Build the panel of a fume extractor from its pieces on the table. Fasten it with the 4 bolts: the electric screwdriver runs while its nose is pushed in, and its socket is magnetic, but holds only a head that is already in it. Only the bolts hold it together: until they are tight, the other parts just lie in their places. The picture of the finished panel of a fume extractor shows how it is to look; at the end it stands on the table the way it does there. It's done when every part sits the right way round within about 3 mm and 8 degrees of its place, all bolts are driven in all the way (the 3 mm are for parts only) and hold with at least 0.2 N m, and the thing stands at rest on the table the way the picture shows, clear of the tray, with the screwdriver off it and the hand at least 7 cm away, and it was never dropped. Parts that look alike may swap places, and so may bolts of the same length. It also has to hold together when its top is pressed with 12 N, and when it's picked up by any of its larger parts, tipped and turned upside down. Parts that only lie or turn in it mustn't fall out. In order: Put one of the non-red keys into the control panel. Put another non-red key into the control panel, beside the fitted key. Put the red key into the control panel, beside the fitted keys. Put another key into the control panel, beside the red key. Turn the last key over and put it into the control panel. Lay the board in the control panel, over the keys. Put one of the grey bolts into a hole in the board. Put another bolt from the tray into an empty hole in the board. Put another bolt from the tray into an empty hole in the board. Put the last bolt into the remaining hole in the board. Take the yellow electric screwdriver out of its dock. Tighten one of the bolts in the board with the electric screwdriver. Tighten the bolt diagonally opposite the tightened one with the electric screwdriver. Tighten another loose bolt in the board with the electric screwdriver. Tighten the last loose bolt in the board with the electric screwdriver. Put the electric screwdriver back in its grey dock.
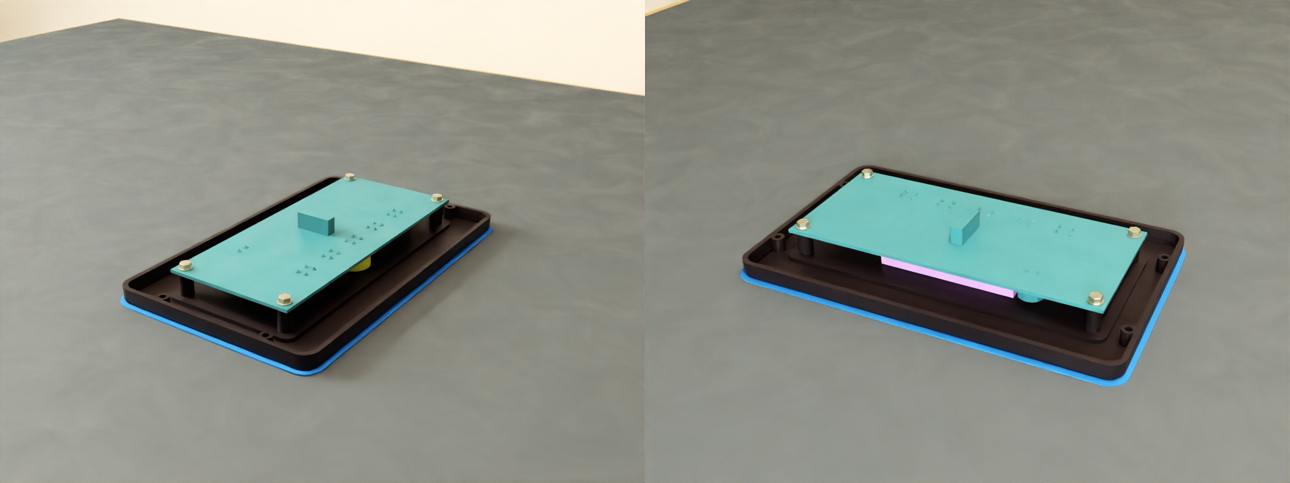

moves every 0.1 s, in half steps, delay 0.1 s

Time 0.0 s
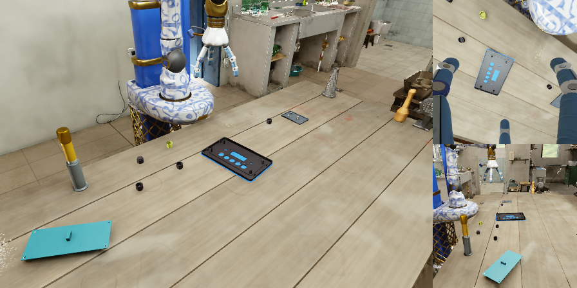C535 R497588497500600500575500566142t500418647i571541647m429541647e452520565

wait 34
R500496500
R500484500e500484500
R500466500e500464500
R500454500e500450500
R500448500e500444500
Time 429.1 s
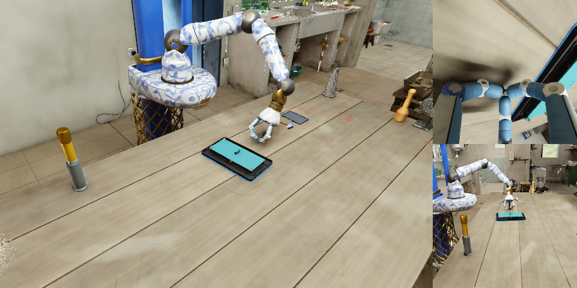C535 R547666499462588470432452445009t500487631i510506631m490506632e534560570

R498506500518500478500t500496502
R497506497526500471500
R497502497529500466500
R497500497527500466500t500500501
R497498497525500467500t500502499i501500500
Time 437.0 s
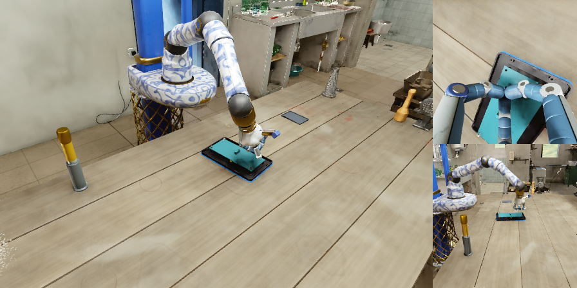C535 R540652461535589529431546444002t500490632i508504632m493504633e493553507

hold
hold
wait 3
Rm501499499
hold
hold
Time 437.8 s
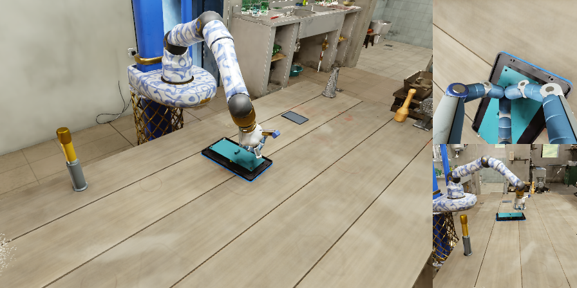C535 R540652461535589529431546444002t500490632i508504632m493504633e493553507

hold
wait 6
R504502501
R508508502
R516516502
R526524502
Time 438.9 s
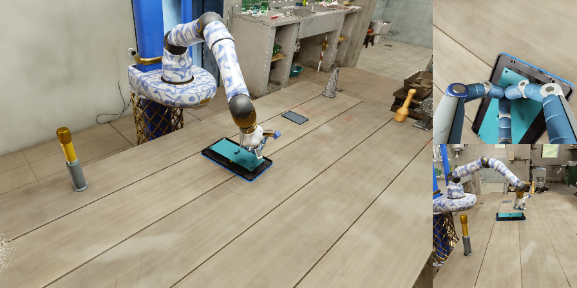C535 R541653461535589529431546444002t500490632i508504632m493504633e493554507

R528528505
R522524503
R516520504
R508512502
R501506502
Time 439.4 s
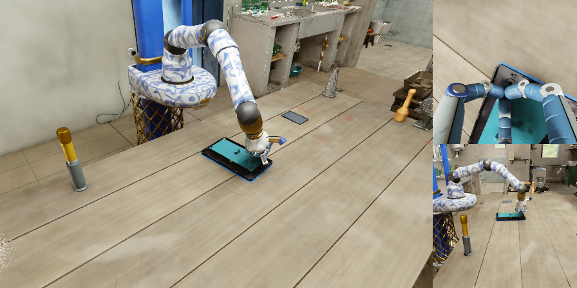C535 R547659462535589529431546444002t500490632i508504632m493504633e496559507

hold
R500500500
hold
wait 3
Ri498498499
hold
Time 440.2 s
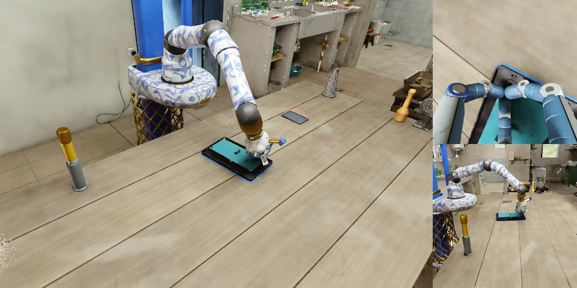C535 R547660462535589529431546444002t500490632i507504632m493504633e496560506

R500500500
R500502500
R500504500
R500504500
R500504500
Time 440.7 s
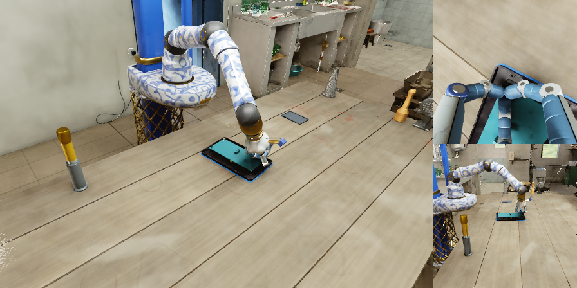C535 R547660462535589529431546444002t500490632i507504632m493504632e496560506

R500500500m502499499
hold
hold
hold
hold
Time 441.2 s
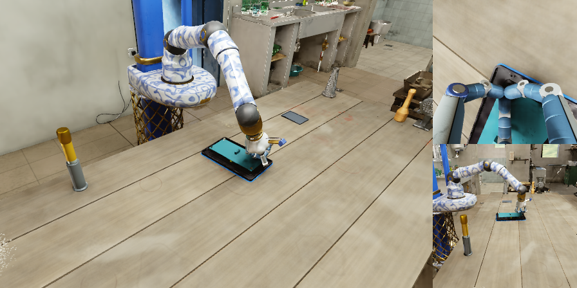C535 R546660462535589529431546444002t500490632i507504632m493504632e496560506

hold
Ri498499498
hold
Rm501499499
hold
R500500502
hold
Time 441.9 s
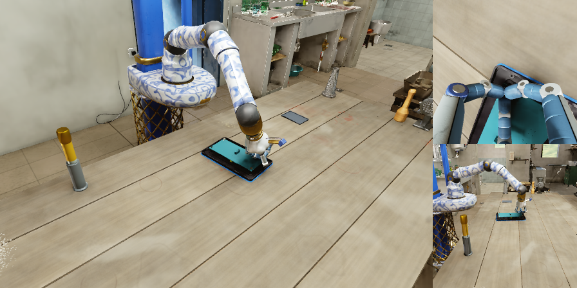C535 R547661462535589529431546444002t500490632i507504632m493504632e496560506

R500500502
hold
hold
R498500500
hold
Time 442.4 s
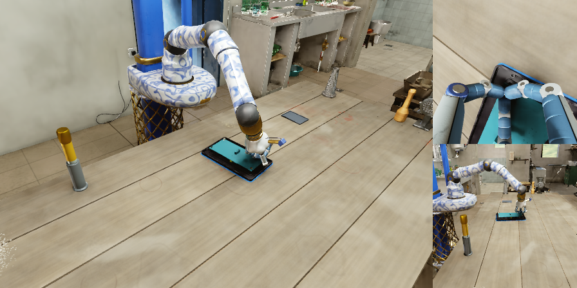C535 R546661462535589529431546444002t500490632i507504632m493504632e496560506

hold
R500498500497500503500
R500498500494500509500
R502500500488500514500i499500500m502500499
R501500502485498517500
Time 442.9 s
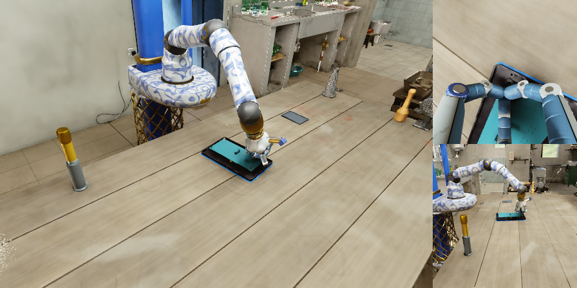C535 R546661462532591526429541443001t500491632i507504631m493503632e497559507

R503500503485500519500
R503500503484500521500t500501499
R503500503484500521500i499499499m501499499
R505498503482500520500t500501500
R505500503485500519500
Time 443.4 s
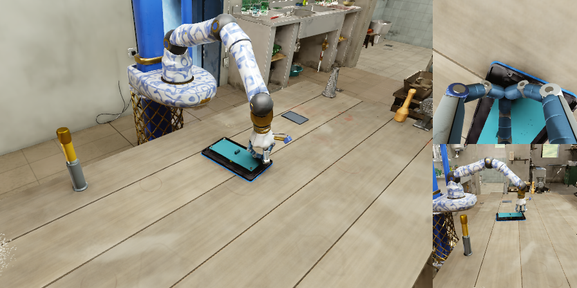C535 R546661462517598514424522439001t500491632i507504632m493504632e506556515

R503500503485500517500
R501500502491500510500m502499499
R501500502
hold
hold
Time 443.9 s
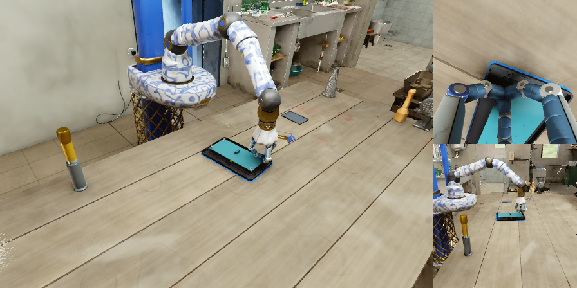C535 R547661463506600505422507437000t500491632i507504631m494503632e512555521

hold
hold
hold
hold
R500500500500500502500
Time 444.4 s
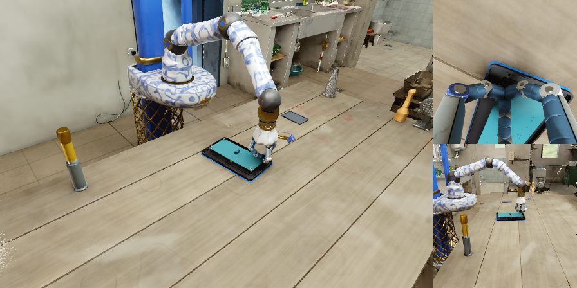C535 R547661463505600505423507437000t500491632i507504631m494503632e512555521

R502500500497500503500
R502502500497500505500
R501504502497500505500
R501504502497500505500
R501504502495500505500
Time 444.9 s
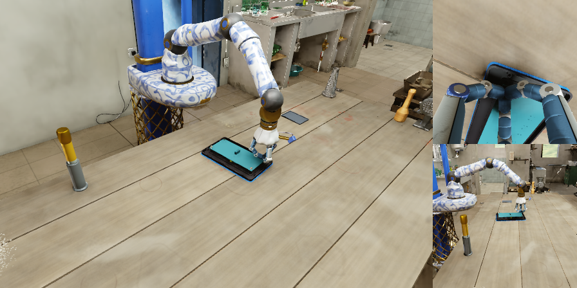C535 R547662463502600503422503437000t500491632i507504631m494503632e513556522

Ri499500500m500500499
Ri500500501m499500500
R500500500t500499500i501500500m499501500
Rt500498500i502501500m498501500
Rt500496500i503502500m497502500
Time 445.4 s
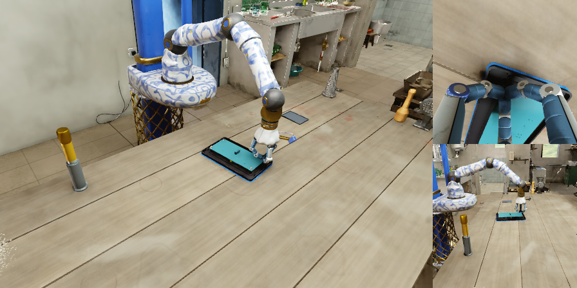C535 R547662463500600500422500437001t500491632i507504631m493504632e515556524

Rt500495500i505503500m495503500
Ri504503501m495503501
Ri503502501
hold
hold
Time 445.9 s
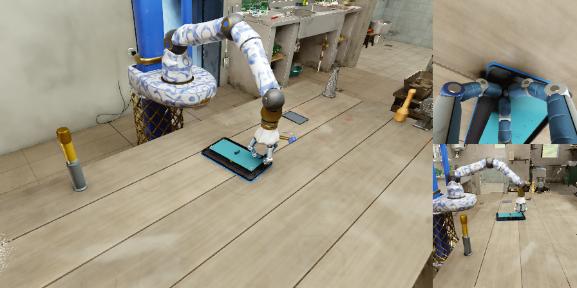C535 R547662463500600500422500437013t500486632i512507632m487507632e515556524

hold
hold
R500498500
R500494500
R498486501
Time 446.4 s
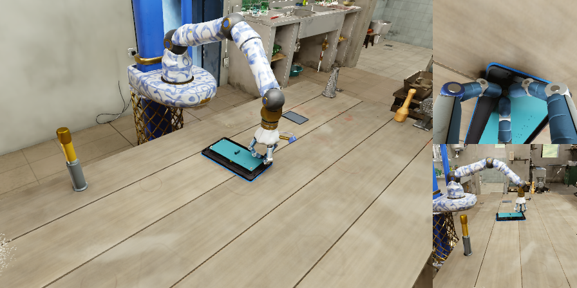C535 R547662463500600500422500437013t500486632i512507632m487507633e515556524

R496478501
R493468502
R490460506
R488458507
R488462507
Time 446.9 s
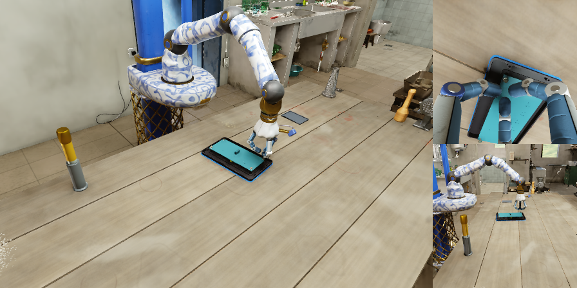C535 R546654464500600500422500437013t500486632i512507632m487507633e513551526

R490470506
R493478504
R495488503
hold
hold
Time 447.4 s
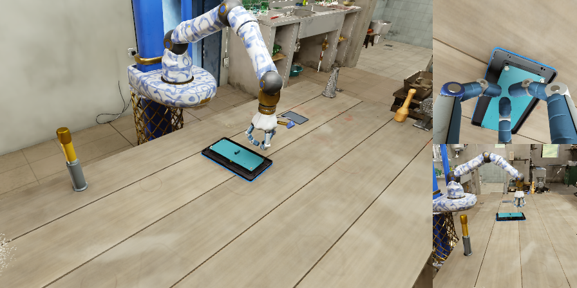C535 R543648465500600500422500437013t500486632i512507632m487507633e511545528

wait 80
Rt500499501i501500501
Rt500491507i507504507m493504507
Rt500475515i525514516m475514516
Rt500454515i544525515m457525515
Rt500446507i545526507m456526507
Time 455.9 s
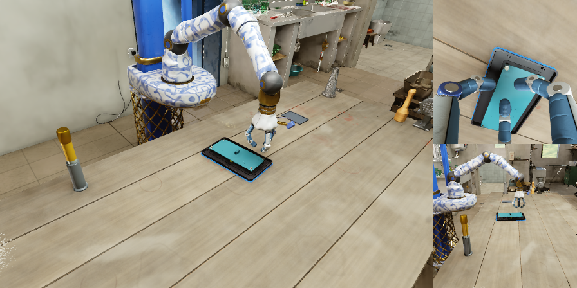C535 R543649465500600500422500437047t500469644i527516645m472516645e511545528

Ri536521498m465521498
Rt500478497
Rt500491498i509505498m491505498
hold
hold
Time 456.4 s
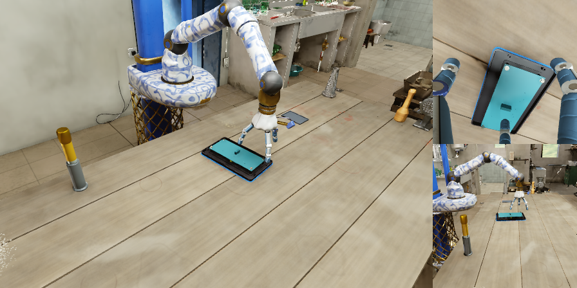C535 R543649465500600500422500437142t500419647i571541646m430541646e511545528

hold
hold
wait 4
R496496499t500505500i496498500m504498500
R489488495t500511500i491495500m509495500
R475480492t500512500i490494500m510494500
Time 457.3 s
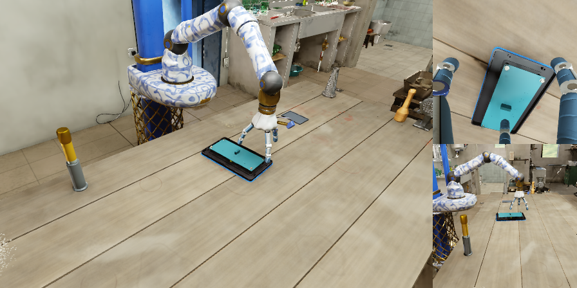C535 R543648465500600500422500437142t500419647i570540647m430540647e511545528

R455468491t500510500i491495500m509495500
R438456491t500507500i491495500m509495500
R426444490t500505500i491495500m509495500
R420440490t500505500i491495500m509494500
R416438489t500506500i491495500m509494500
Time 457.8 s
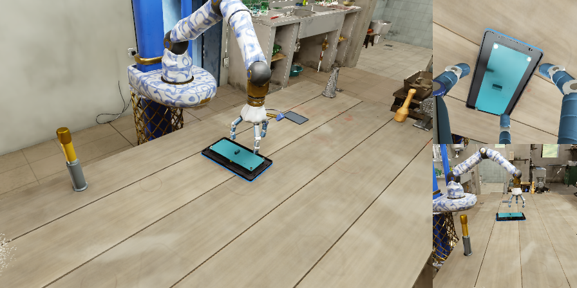C535 R533640463501600500422500437115t500434647i556532647m444533647e504536529

R416438489t500507500i491495500m509494500
R416436489t500508500i491495500m510495500
R419436488t500508500i490494500m510495500
R421438486t500508500i491495500m504498500
R421438484t500508500i496498500m504497500
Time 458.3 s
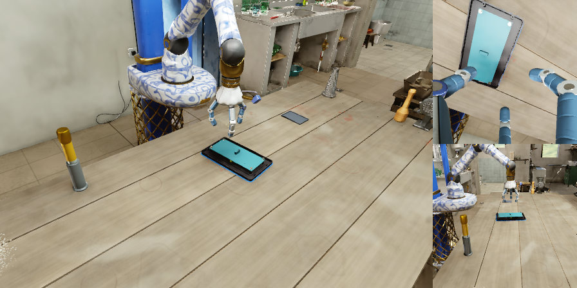C535 R508622460501600500422501437084t500446647i542524647m460524647e491524531

R419436486t500508500i497498500m503498500
R417436487t500502499i496498499m504498499
R415442485t500512498i482490495m518490495
R416454483t500524493i469482487m531482487
R415468485t500503501i504502501m497502501
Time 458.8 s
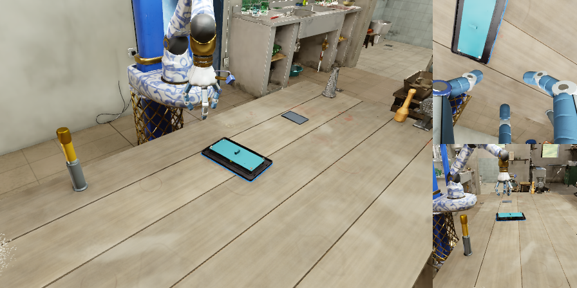C535 R486605456501600500422501437063t500456646i531518646m468519646e480517533

R409476485t500494502
R401482483
R398488480
R400494479
R400498479
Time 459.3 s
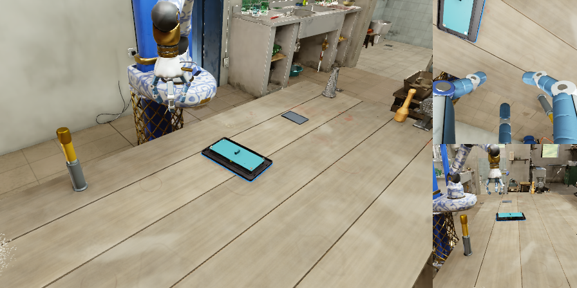C535 R461599451501600500422501437064t500460646i534520647m466520647e471517529

R400498481
R399496483
R399496485
R401496483
R402498481
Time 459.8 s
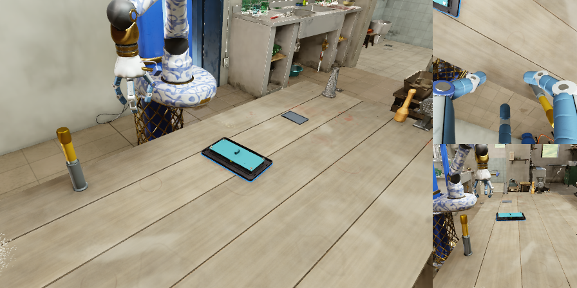C535 R434598446501600501422501437065t500459647i535520647m465520647e461521521

R405498482
R413498486
R424498491
R448500493
R470500495
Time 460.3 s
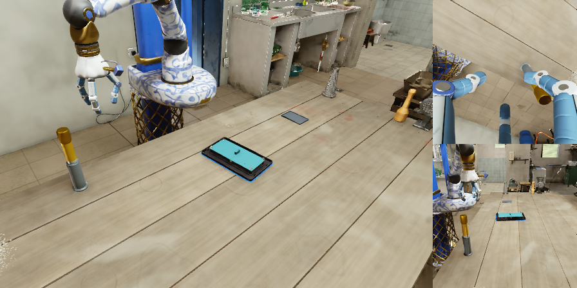C535 R410597442501600501422501437065t500459647i535520647m465520647e448528513

hold
R498500501
R500500500
hold
hold
hold
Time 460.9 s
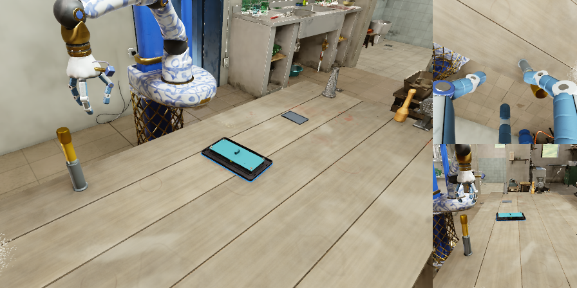C535 R406597441501600500422501437065t500459647i535520647m465520647e446530512

hold
B500499500
B499493500
B498482500
B497472499
B497465499
B497463499
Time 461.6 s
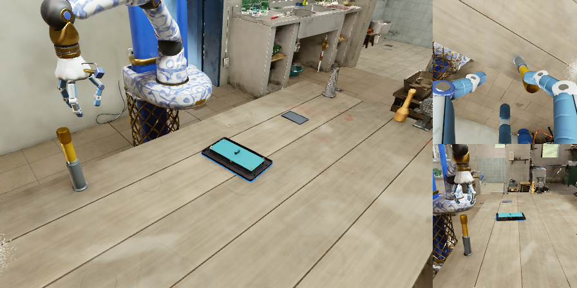C535 R400597437500600500422500437065t500459647i535520647m465520647e440530508

B496464499
B497469499
B498479500
hold
hold
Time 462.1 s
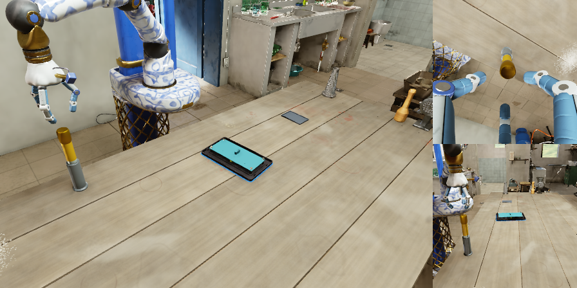C535 R386598427501600500422501437065t500459647i535520647m465521647e426530498

hold
hold
hold
hold
hold
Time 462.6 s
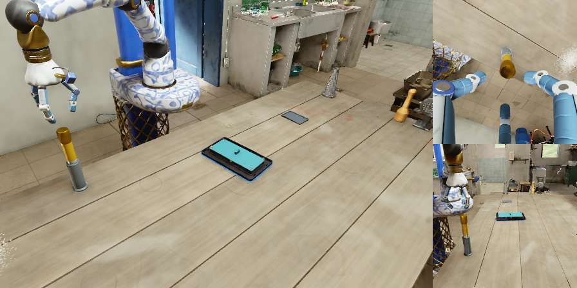C535 R386597427501600500422501437065t500459647i535520647m465520647e426530498

hold
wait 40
R500500500t500502500i498499500m502499500
R500508500t500505500i495497500m504497500
R500520498m504497500
R501540496t500502500i499499500m501499500
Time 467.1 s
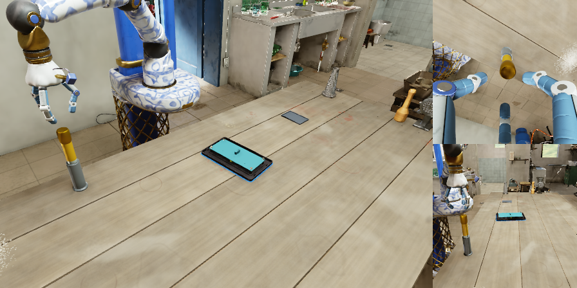C535 R386598427501600500422501437062t500461647i533519647m466520647e426530498

R504556493t500504499i495497499m505497499
R504566493m505497499
R504568493
R503572497t500500501i501501501m499501501
R502568500i502501501m498501501
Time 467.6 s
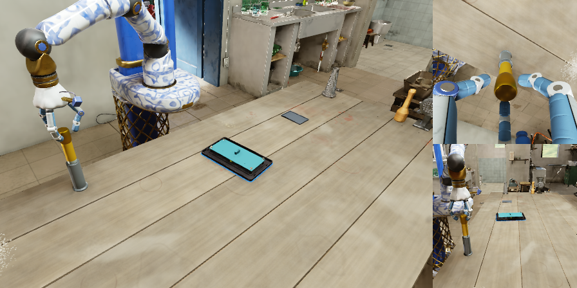C535 R387615426501600501422501437048t500467646i527516646m473516646e426534495

R501566502
R500560500
R499548498
R499534498
R498520500
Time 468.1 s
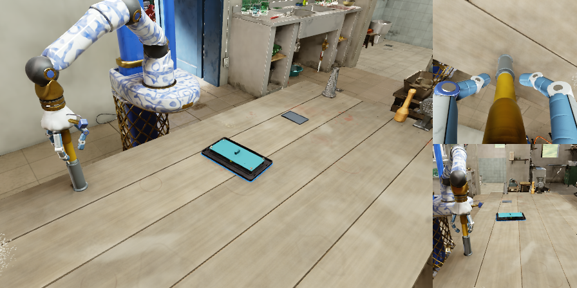C535 R387630425501600501422501437051t500466647i529517647m471517647e426539491

R498512500
hold
hold
hold
hold
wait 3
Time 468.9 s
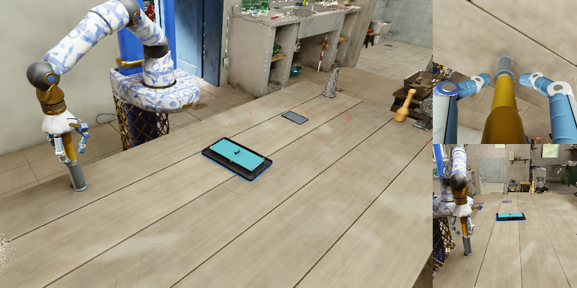C535 R386633425501600500422501437051t500466647i529517647m471517647e426541490

hold
R500500500
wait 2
R498504500
R498506500
hold
R500504498
R500506498
R500500500
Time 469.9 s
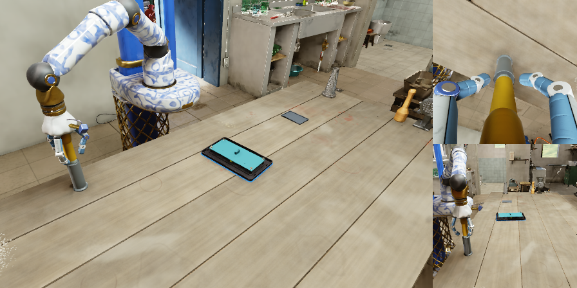C535 R386634425500600500422500437051t500466647i529517647m471517647e425541490

hold
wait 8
Rt500505500i495497500m505497500
hold
Rt500506500i495497500m505497500
Rt500506500i495497500m505497500
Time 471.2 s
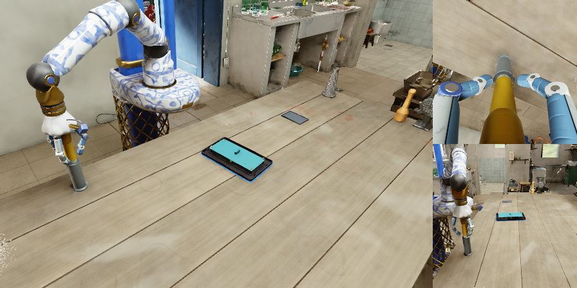C535 R386634425501600500422501437042t500471647i525514647m475514647e425541490

Rt500505500i495497500m505497500
Rt500505500i495497500m505497500
Rt500505500i495497500m505497500
Rt500501500i495497500m505497500
R500500498i495497500m505497500
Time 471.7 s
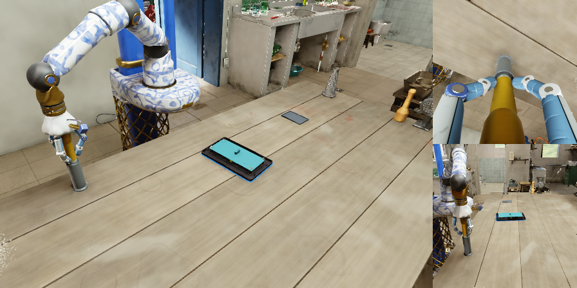C535 R386634425501600500422501437029t500477647i519511647m481511647e425541490

Rt500502499i498499499m502499499
Rt500507498i495497497m505498497
Rt500510496i491495495m509495495
Rt500512496i488493494m512493494
R500500500
hold
Rt500510496
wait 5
Ri490492494
hold
hold
Rt500514494i485490492m515491492
Rt500524487i473483481m527484481
Rt500535478i462477466m538478466
Rt500535477i462477465m539477465
Rm538477465
Ri463476465
hold
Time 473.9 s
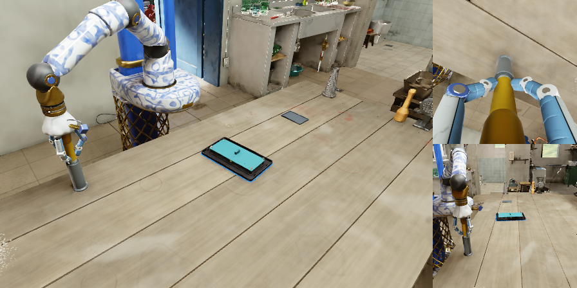C535 R386634425501600500422501437022t500479646i515509646m485509646e426541490

hold
hold
hold
hold
hold
hold
hold
Rm537476465
hold
hold
hold
hold
hold
hold
Ri463475465
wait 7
Rm537476465
hold
hold
Ri464475465
hold
hold
hold
Rm536475466
hold
Ri464475466
hold
hold
hold
hold
hold
R500498500
R500494500m537476466
R502486500
R502476499
R500462498
R499448498
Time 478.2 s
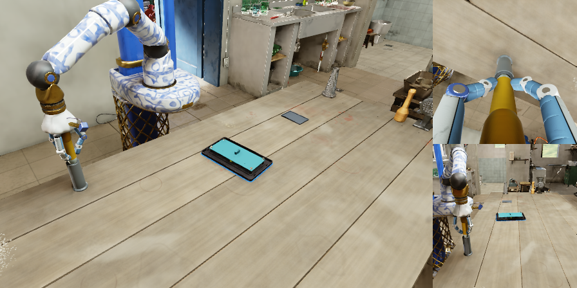C535 R387632425501600500422501437022t500479646i516509646m484509646e426540490

R500436498
R502424499
R503420503
R501418504
R501428504
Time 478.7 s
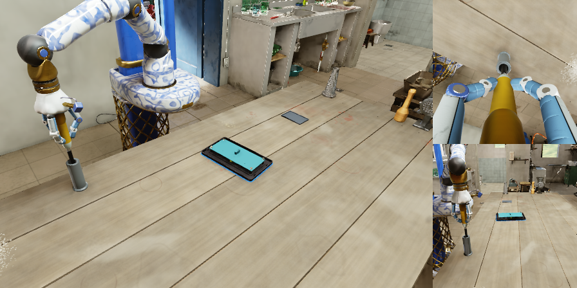C535 R387614424500600500422500437022t500479646i516509646m484509646e426535494

R501452504
R509472506
R524474512m536476466
R544474523
R565482531
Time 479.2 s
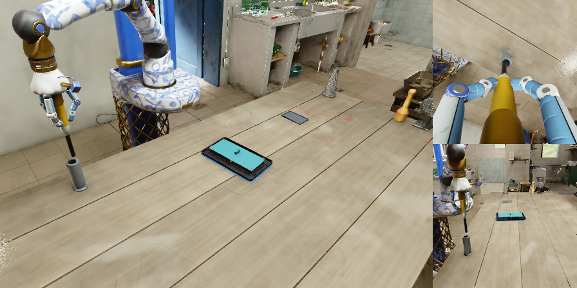C535 R389602426500600500422500437022t500479646i516509646m484509646e427530498

R577494538500498500500
R584502544502496500500i464474466
R585508546502496499500
R585512546500494498500
R585516546500492500500
